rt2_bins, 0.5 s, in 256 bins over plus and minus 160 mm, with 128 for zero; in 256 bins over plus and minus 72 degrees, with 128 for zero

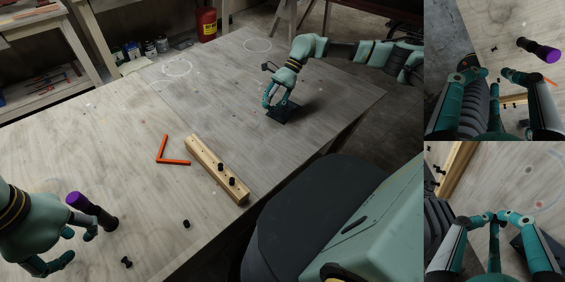R 514 -277 107, -1 63 -77, 18 -76 -63, 9, tips 0 -10 146, 12 7 146, -12 7 146. L 388 407 259, 0 0 -100, 96 28 0, 27, tips 0 22 146, 19 -10 146, -19 -10 146. Base. Camera 151 245 661, 51 -35 -78, -61 -79 -5

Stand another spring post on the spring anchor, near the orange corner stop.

0 143 218 135 155 134 125 255 128 128 128 128 128 128 128 128 128 128 128 128 128 128 128 205 128 128 128 128 128 128 128 128 128 128 128 128
